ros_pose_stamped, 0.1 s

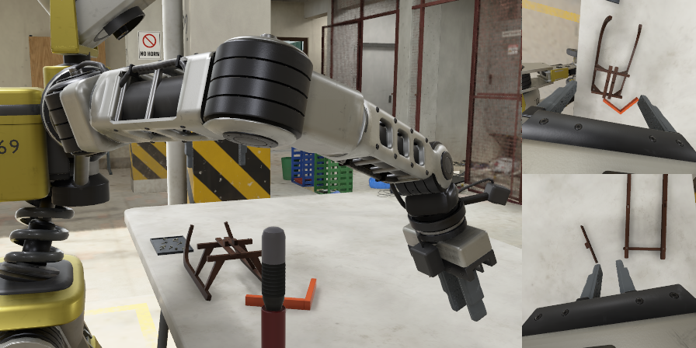R 515 -370 152, 41 3 -91, 7 -100 0, 26. L 331 260 272, 0 0 -100, 100 0 0, 110. Base. Camera 24 -956 447, 32 93 -16, 95 -32 0
right_pose: {position: {x: 0.5148, y: -0.3704, z: 0.1520}, orientation: {x: -0.977, y: -0.035, z: -0.210, w: 0.007}}
right_gripper: {position: 0.0258}
left_pose: {position: {x: 0.3312, y: 0.2599, z: 0.2722}, orientation: {x: -0.708, y: -0.706, z: 0.001, w: 0.000}}
left_gripper: {position: 0.1098}
base: {forward: 0.0000, left: 0.0000, turn_left: 0.000}

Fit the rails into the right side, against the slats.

right_pose: {position: {x: 0.5424, y: -0.3993, z: 0.1192}, orientation: {x: -0.968, y: 0.019, z: -0.250, w: -0.008}}
right_gripper: {position: 0.0273}
left_pose: {position: {x: 0.3314, y: 0.2599, z: 0.2726}, orientation: {x: -0.708, y: -0.706, z: 0.001, w: 0.000}}
